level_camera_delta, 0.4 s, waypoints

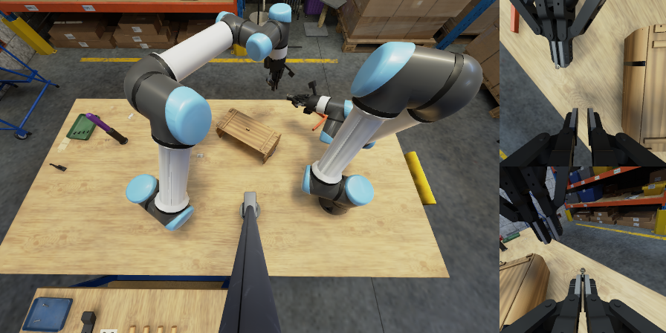R 212 659 646, -77 32 56, 64 27 72, 2. L 122 602 671, 7 100 -4, -58 1 -81, 12. Camera 839, 0 93 38, 100 0 0

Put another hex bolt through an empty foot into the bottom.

R453491501531492497499 L500500500
